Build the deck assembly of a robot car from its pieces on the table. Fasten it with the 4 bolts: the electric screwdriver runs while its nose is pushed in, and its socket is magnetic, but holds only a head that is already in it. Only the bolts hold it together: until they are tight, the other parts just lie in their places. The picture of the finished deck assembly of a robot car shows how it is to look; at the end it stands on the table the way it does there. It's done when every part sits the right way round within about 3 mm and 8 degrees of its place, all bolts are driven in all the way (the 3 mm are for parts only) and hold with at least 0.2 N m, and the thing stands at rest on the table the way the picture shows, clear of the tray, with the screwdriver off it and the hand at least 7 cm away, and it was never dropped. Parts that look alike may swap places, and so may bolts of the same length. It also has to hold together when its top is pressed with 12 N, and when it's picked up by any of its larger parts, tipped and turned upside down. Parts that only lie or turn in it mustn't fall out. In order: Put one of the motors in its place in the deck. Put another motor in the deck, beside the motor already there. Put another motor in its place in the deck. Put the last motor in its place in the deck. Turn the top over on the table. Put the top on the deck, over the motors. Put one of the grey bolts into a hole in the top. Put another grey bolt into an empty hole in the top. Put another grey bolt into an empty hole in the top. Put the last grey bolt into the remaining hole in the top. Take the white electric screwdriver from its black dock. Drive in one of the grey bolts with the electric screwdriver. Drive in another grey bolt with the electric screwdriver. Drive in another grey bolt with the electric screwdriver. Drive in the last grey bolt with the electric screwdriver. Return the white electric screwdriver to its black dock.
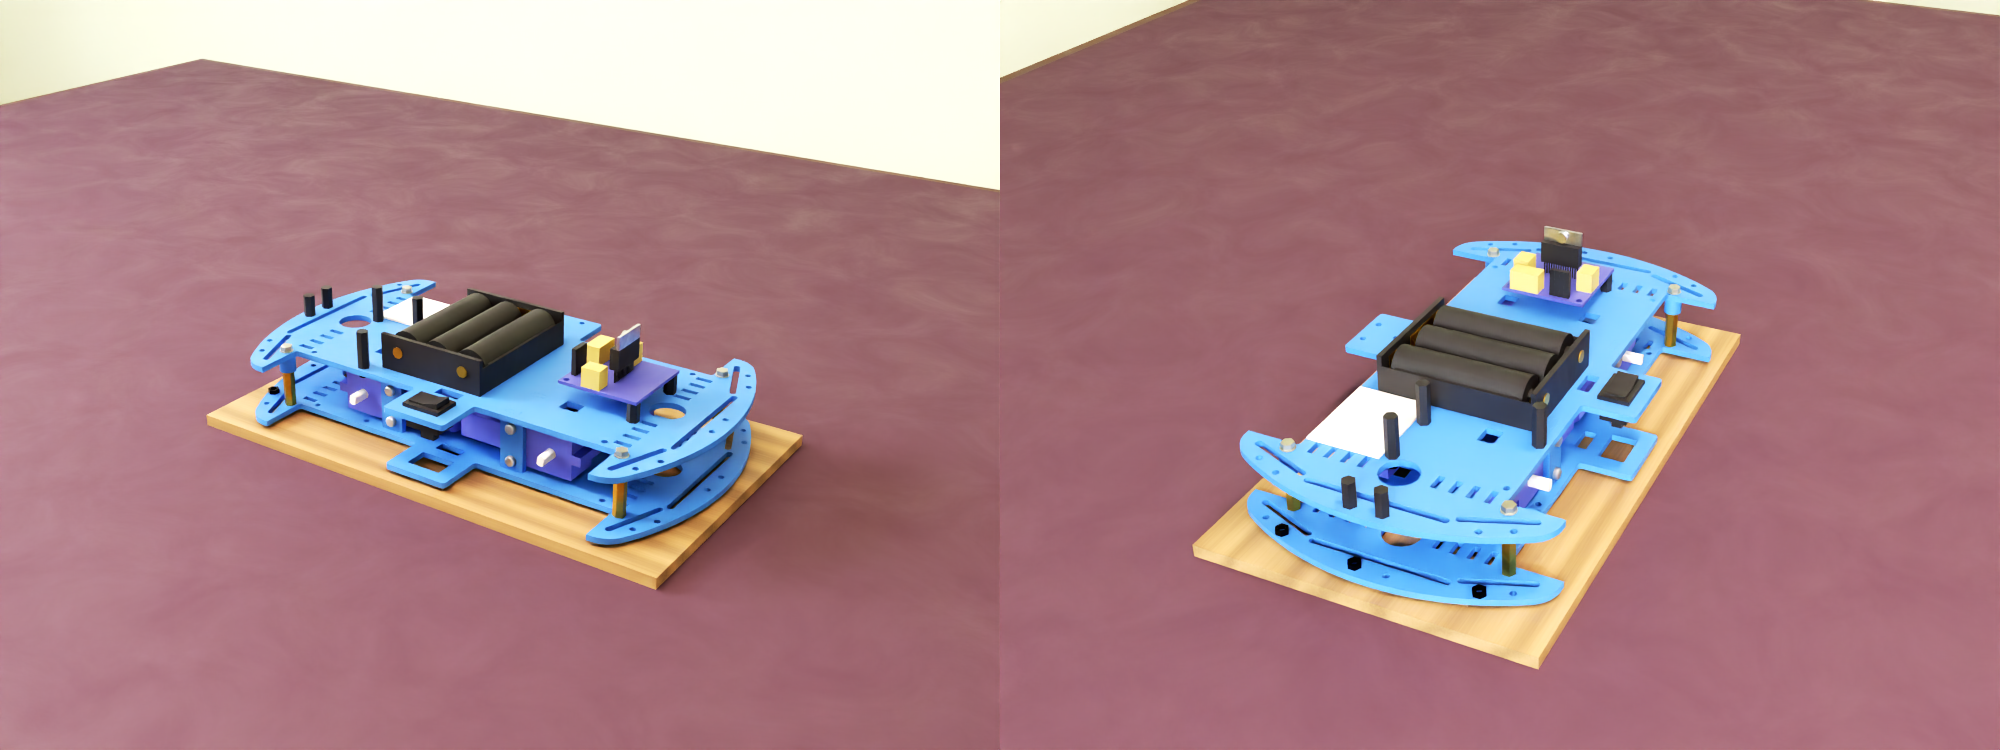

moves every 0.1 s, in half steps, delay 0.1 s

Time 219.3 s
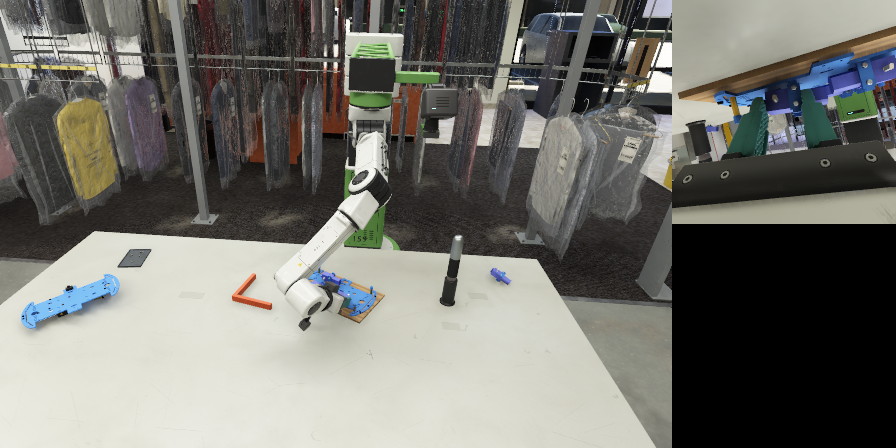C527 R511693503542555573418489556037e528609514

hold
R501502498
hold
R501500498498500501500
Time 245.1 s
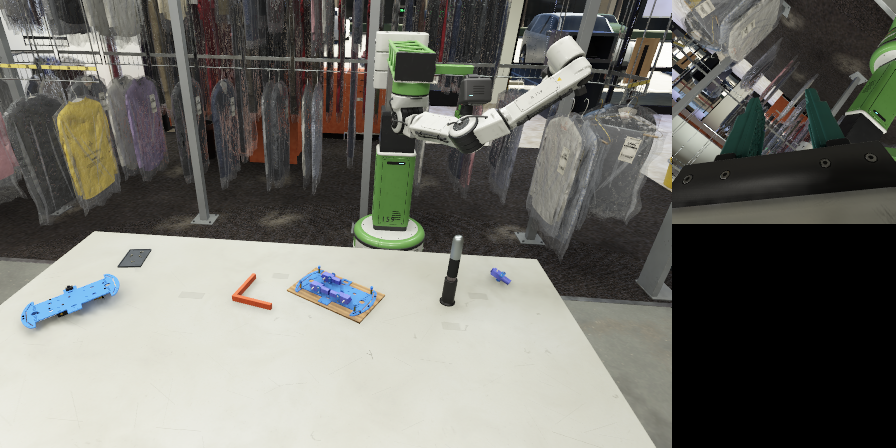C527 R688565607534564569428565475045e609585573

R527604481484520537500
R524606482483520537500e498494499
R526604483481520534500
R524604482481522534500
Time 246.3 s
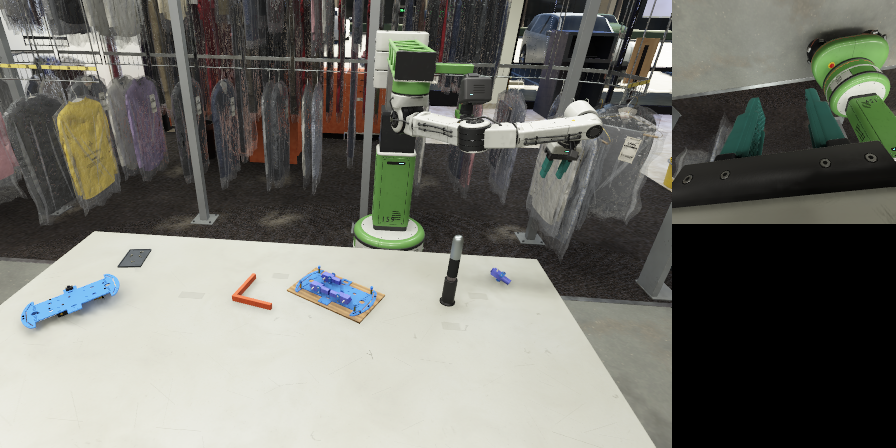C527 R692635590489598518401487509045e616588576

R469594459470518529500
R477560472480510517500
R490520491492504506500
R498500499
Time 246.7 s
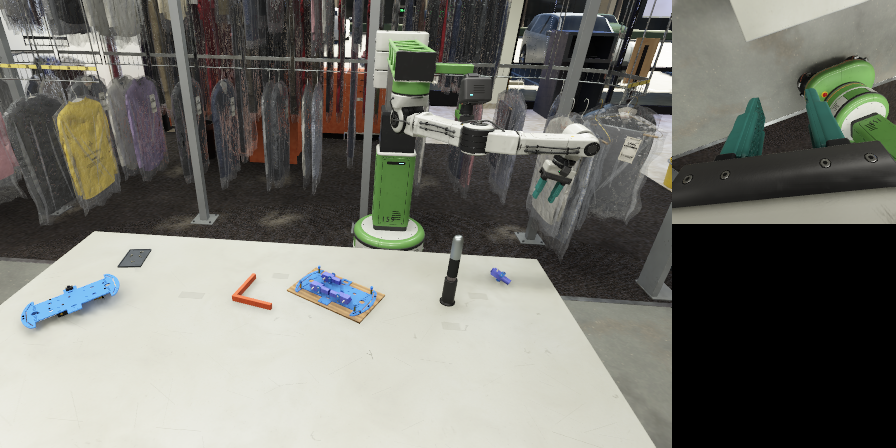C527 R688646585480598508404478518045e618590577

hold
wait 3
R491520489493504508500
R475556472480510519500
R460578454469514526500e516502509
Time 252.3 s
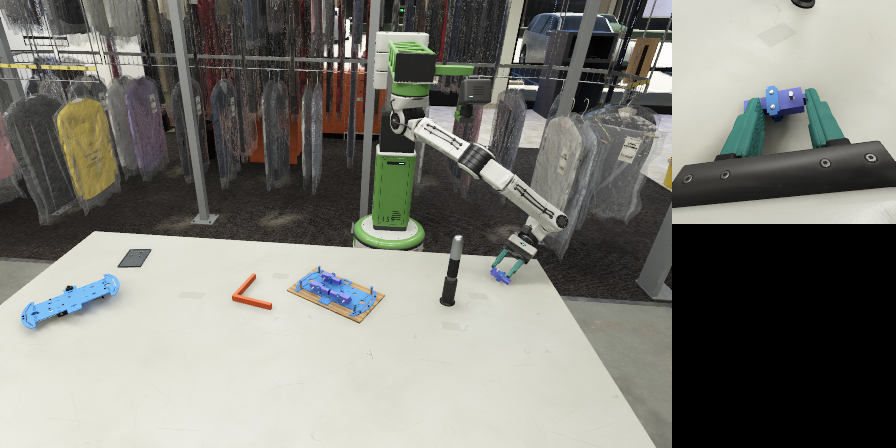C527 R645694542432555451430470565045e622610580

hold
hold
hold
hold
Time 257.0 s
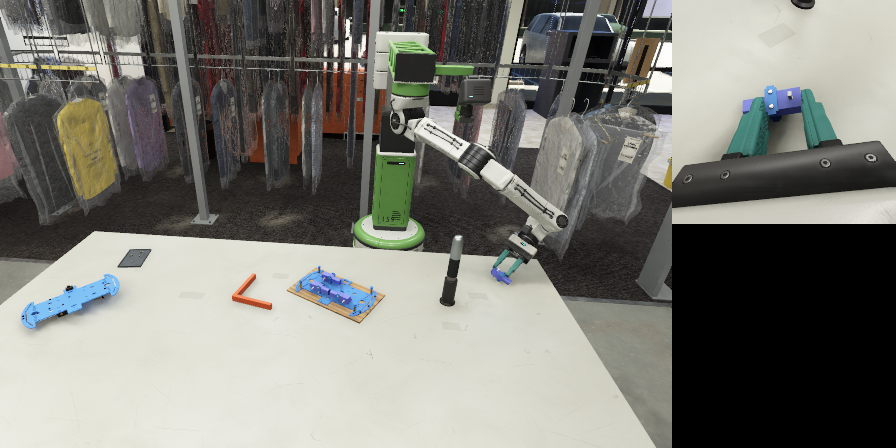C527 R645693542432555451430470564037e622609580

R492466500506496500500
R480460498515492500500
R470458497523488499500
R458454493530482499500
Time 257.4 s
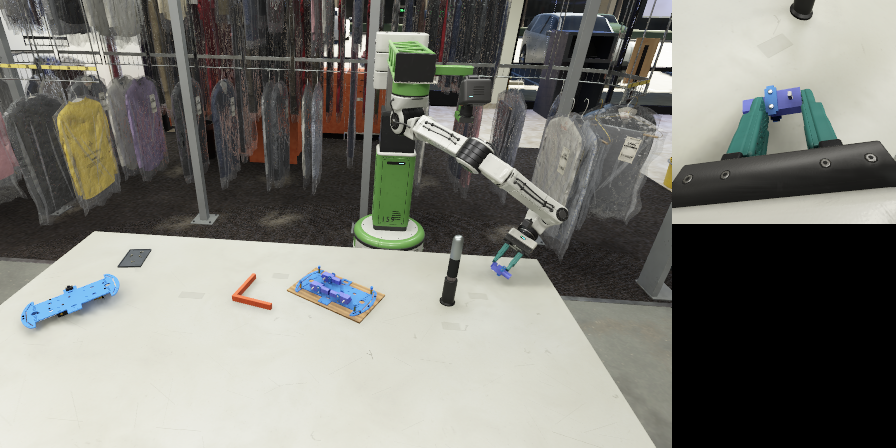C527 R642686542434559452427465558037e614600575

R448454492539474497500
R436460489547466498500
R424466487551460497500
R416472489551454497500
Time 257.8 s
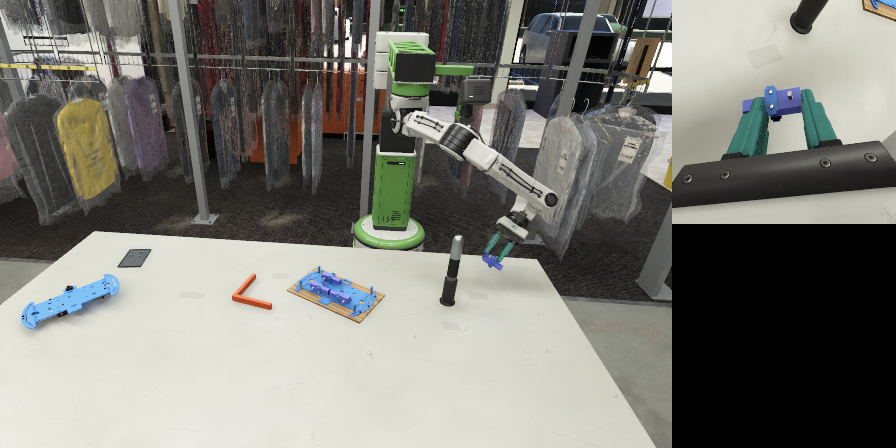C527 R631677540445573459416453529037e592586569

R411472490551448499500
R412476488549442498500
R410480487542440498500
R405484490538438499500
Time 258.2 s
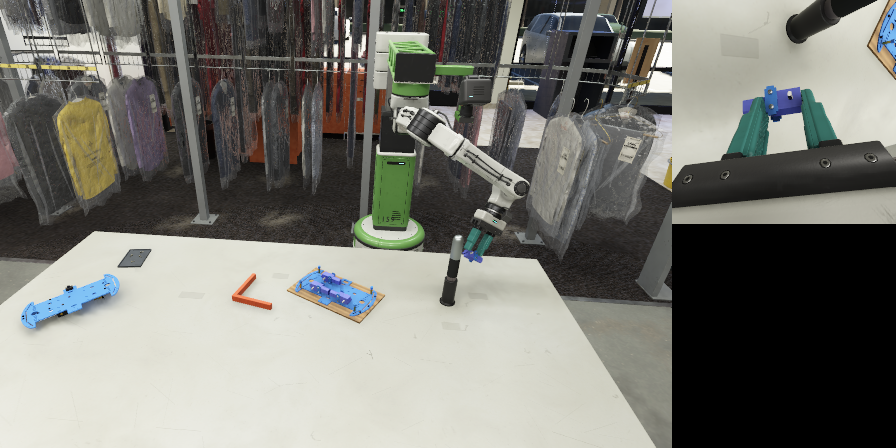C527 R609671537462588470416454470037e563576570

R402486491535436502500
R402488487530434503500
R402490485528432504500
R401492482523430507500
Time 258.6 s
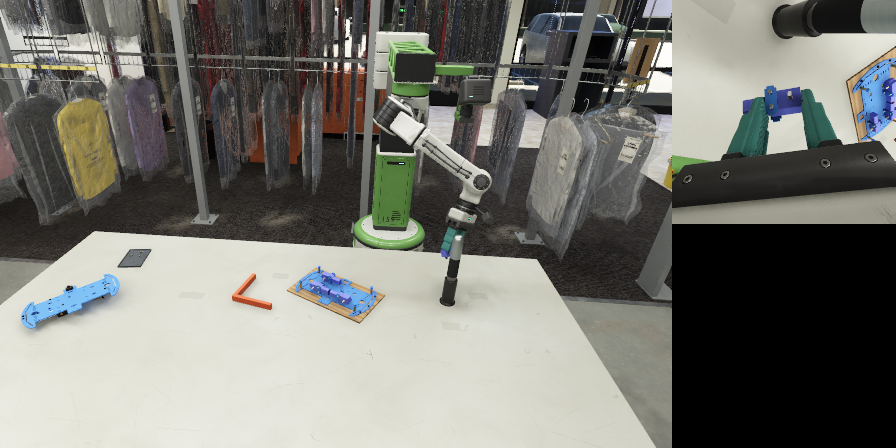C527 R591669535473593475438463430037e540571577

R399494482518428510500
R397498481515428513500
R397500481512430516500
R396506483509430519500e432510546
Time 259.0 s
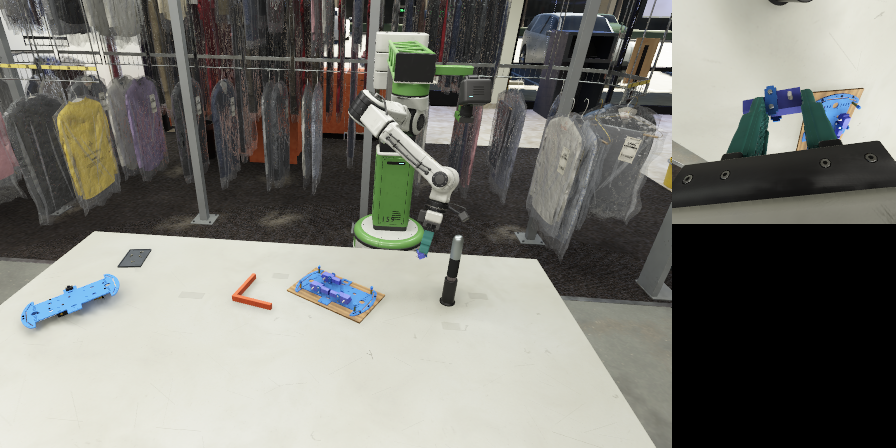C527 R569668530478594474486471406037e524569587

R396510483508430523500
R398514479506430527500e450510539
R400518478503432530500
R400524480503438532500e466512529
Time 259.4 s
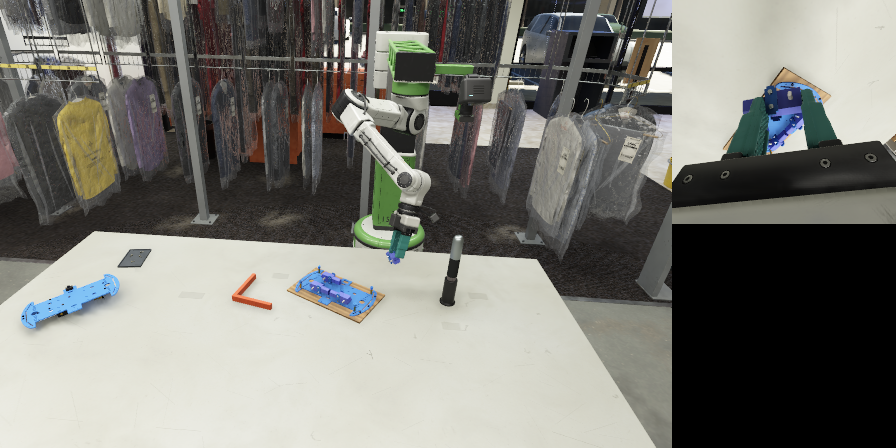C527 R547671526477591467539478411037e513571596

R407526482501442532500e466526529
R421532486501452532500
R438536490500460527500
R455534490500470521500
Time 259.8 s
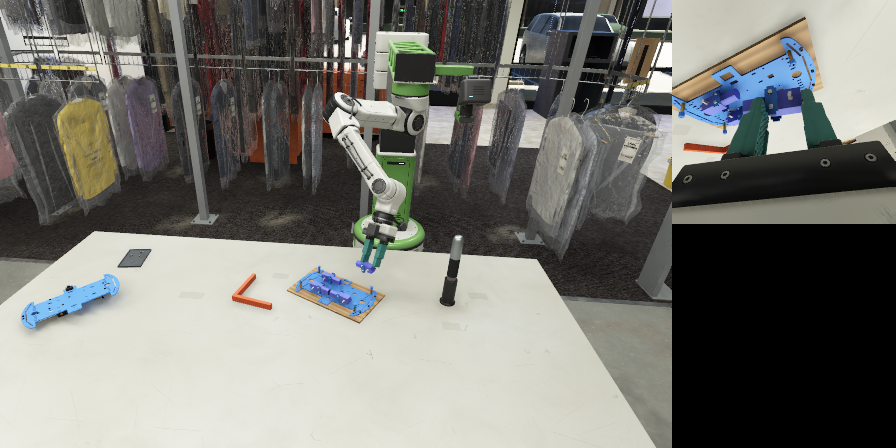C527 R529677522471586457574492433037e508576599

R466532494500480515500
R480528498499488510500
R491524501
R496518501
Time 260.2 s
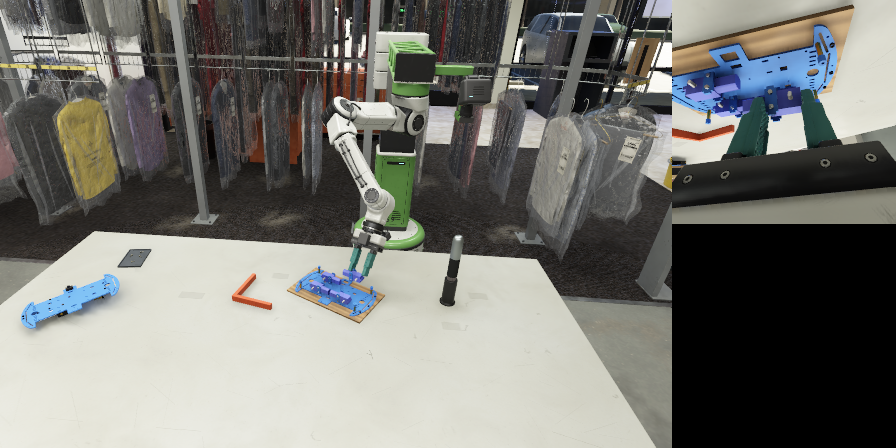C527 R523684521469583453583499444037e507580599

R498510499
R499504502
hold
R500500500
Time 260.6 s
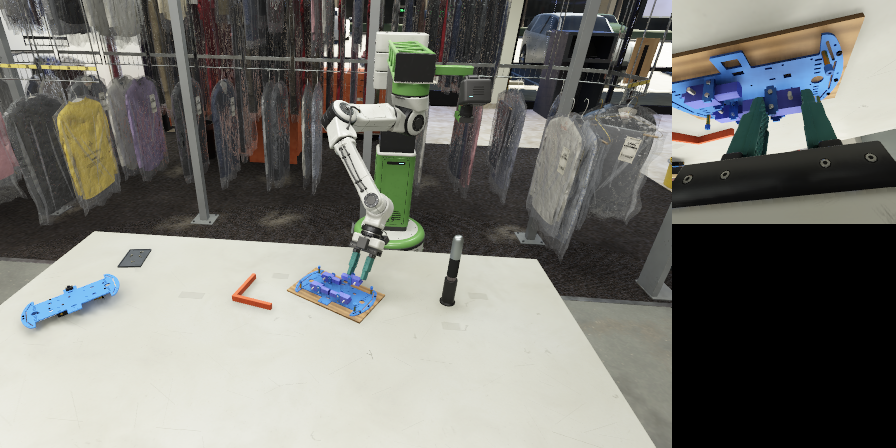C527 R522686521469582453583499444037e507581599

hold
hold
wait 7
R499498502500498500500
hold
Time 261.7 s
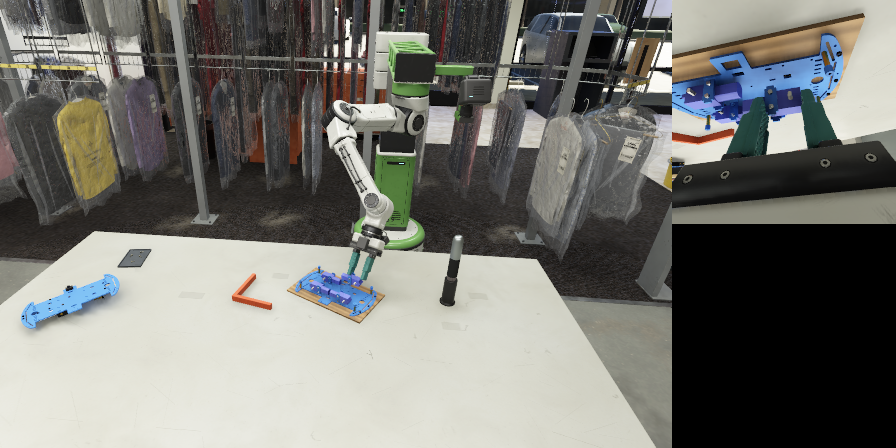C527 R522686521469583453583499445037e507581599

hold
hold
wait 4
R500500500499500502500
R502506501498502508500
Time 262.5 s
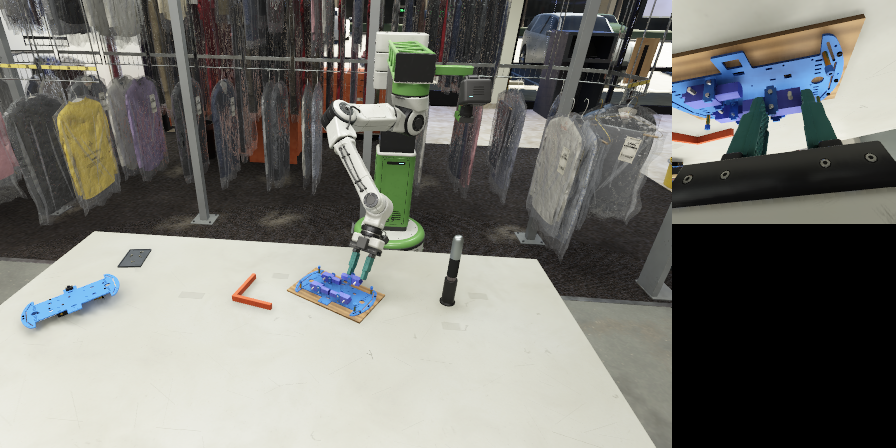C527 R522686521469582452583499445037e507581599

R502512499496502513500
R502516501492500519500
R501516502489500522500
R503516503487500521500
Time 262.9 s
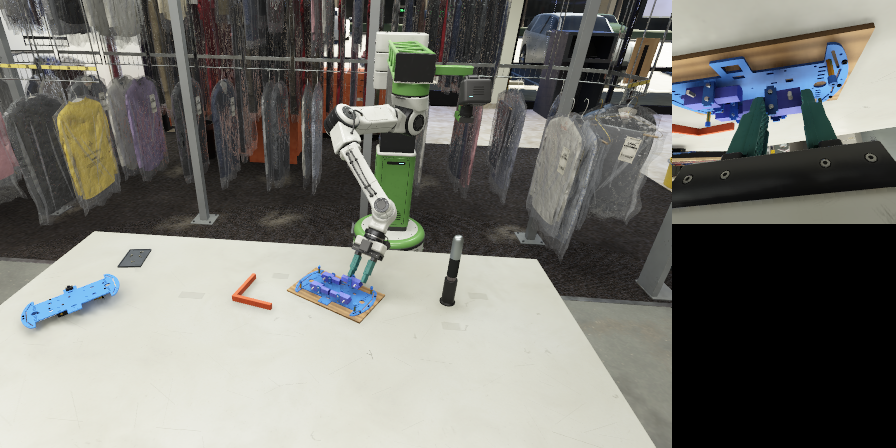C527 R522690521459575449583507444037e510584595

R506514502490500520500
R502512501491500516500
R502510499493500510500
R500506500496500505500
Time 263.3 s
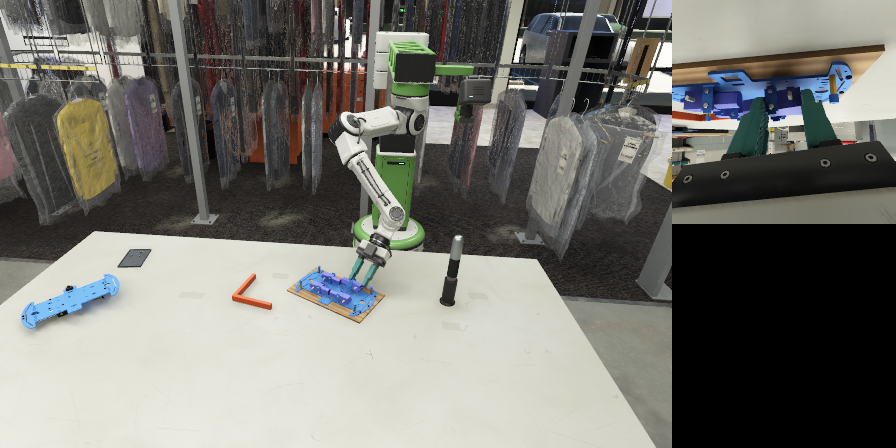C527 R523693521451566443582512444037e513590591

R501504502
hold
R502504501
R502504501
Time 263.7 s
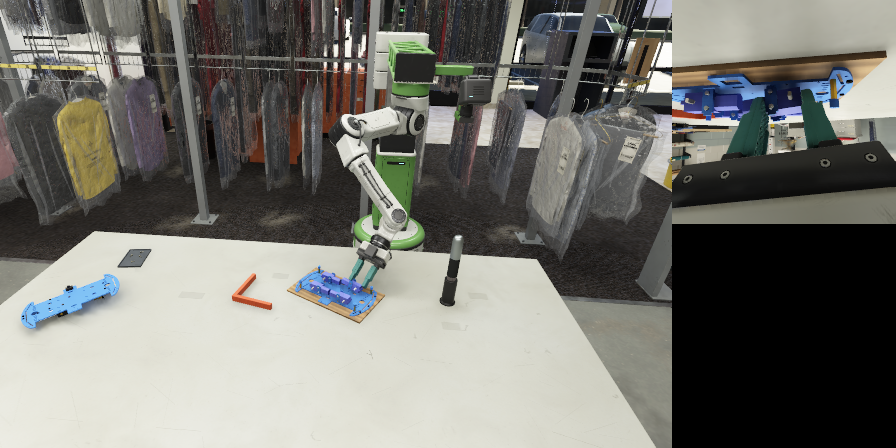C527 R523693521450566443581513443037e514590591

R504504501
R506504502
hold
R504502501
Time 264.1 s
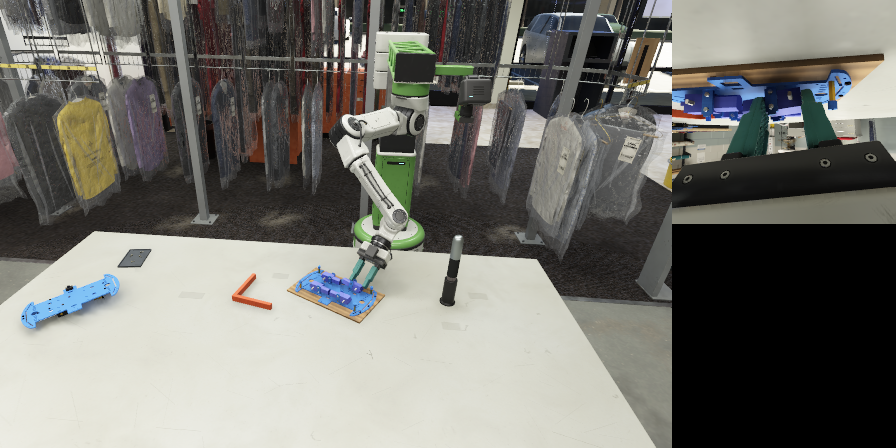C527 R523694521450565443581513443037e514591591

hold
R504502501502500499500
R504502501503500497500
R502502499509500492500
R502502499512502487500
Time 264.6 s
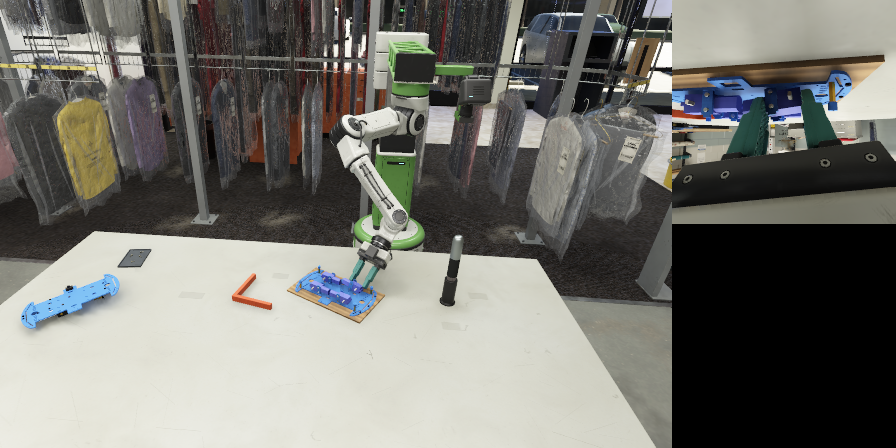C527 R523694521450567444581513443037e514590591

R501502498515502486500
R501502498513500485500
R501504498512500483500e482500518
R501502498508500481500
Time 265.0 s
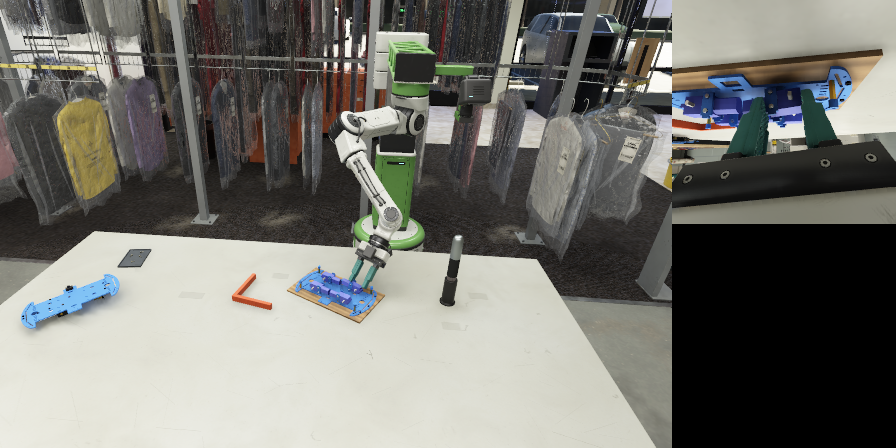C527 R523694521457576452582511444037e512588593

R499502498503500482500e471512527
R499502498501498484500
R499502498500498487500e478512523
R500502500498500493500
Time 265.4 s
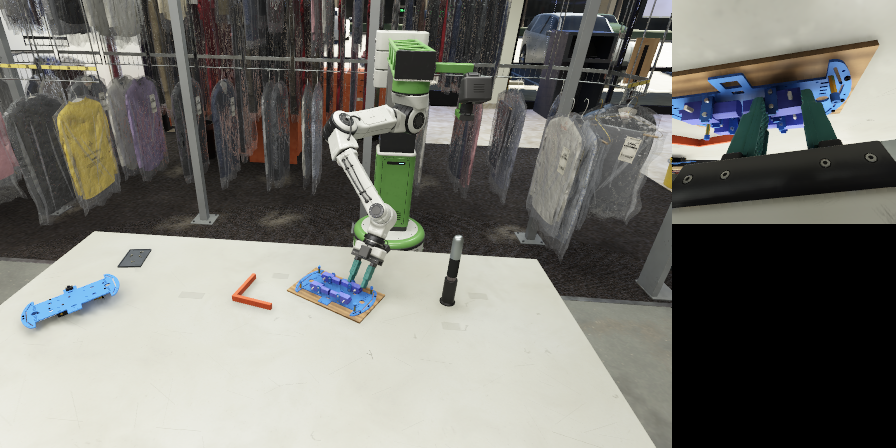C527 R522694521466582454583503444037e507589598

hold
hold
hold
hold
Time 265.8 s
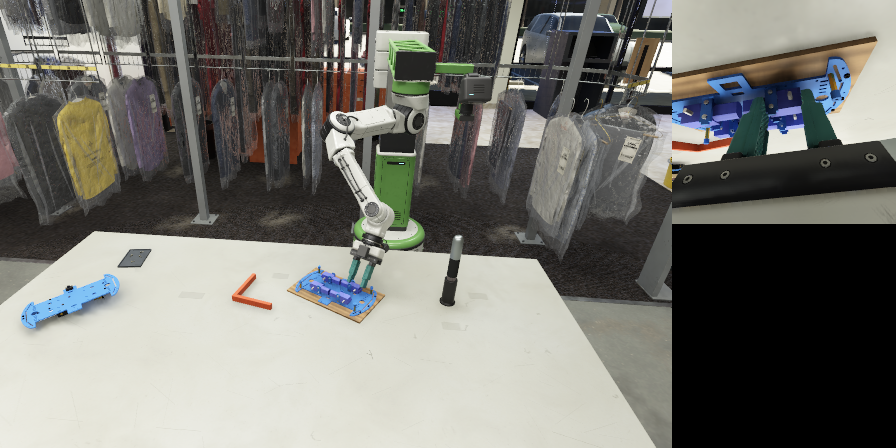C527 R522694521467582454583501444037e506590598

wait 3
R502502499498500499514
R502502499498500499509
hold
R501502498501498498500
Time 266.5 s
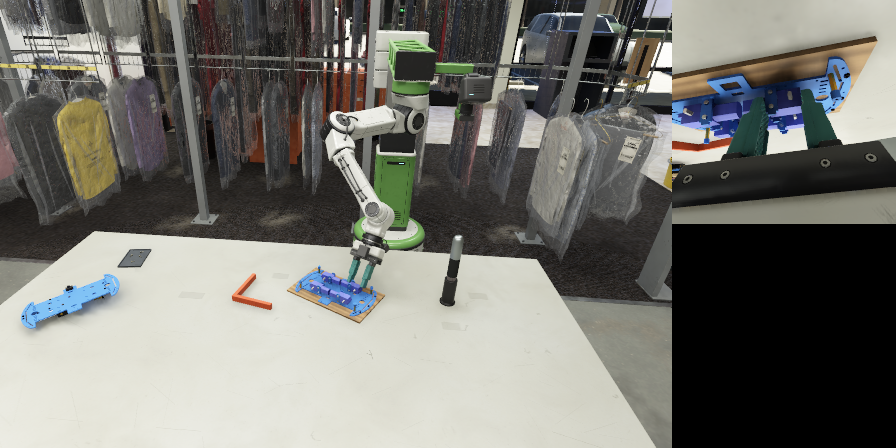C527 R522694521467582453583501444037e506590599

hold
hold
R499500502
R501496502
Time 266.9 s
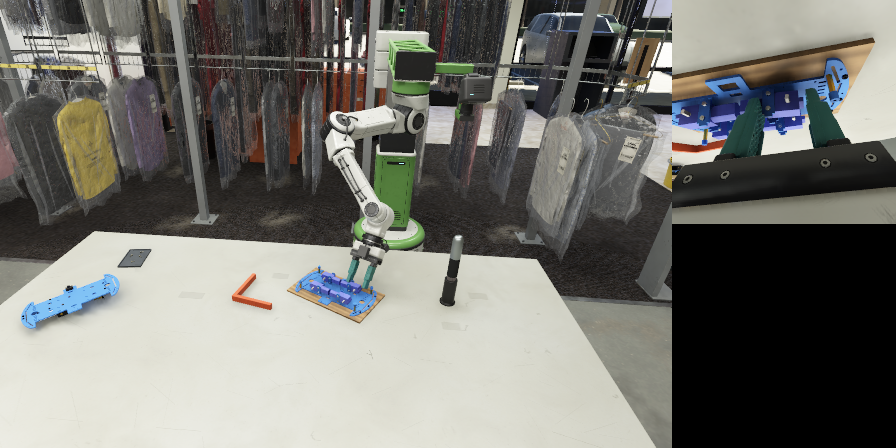C527 R523694521468583453583501444046e506590599

R503490505
R506478508
R507468511
R507458512
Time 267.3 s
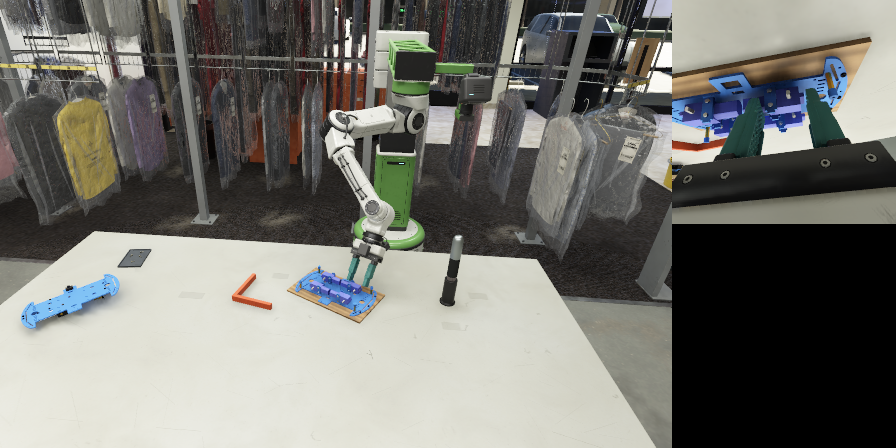C527 R523691522468582453583501445046e505587600

R507452512
R507450511
R508456509
R504468507
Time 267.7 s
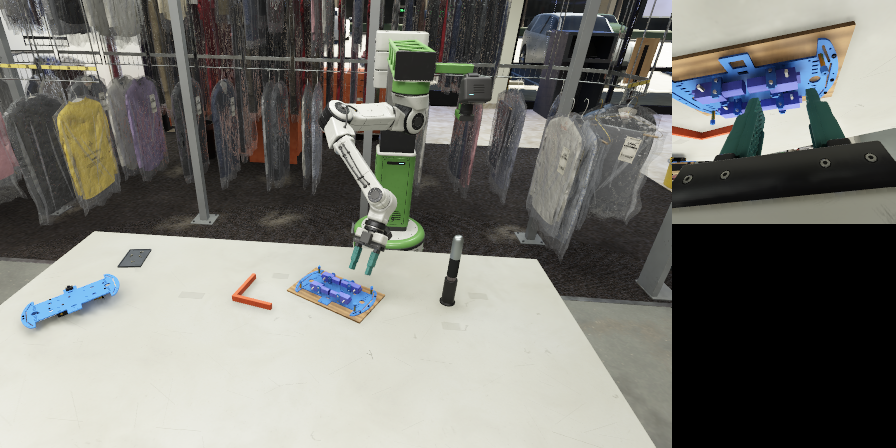C527 R525680525468582453583501445046e504578602

R501480504
hold
hold
hold
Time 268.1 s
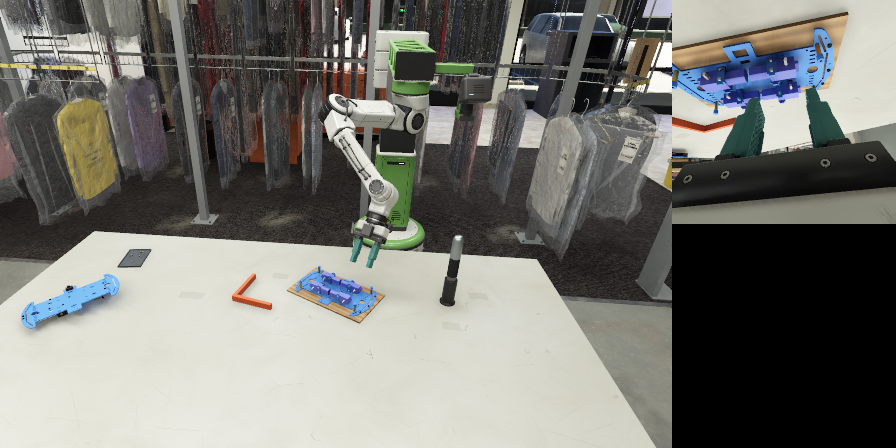C527 R525677525468583453583501444046e504576603

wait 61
B500499500
B501495500
B502489500
B504483500
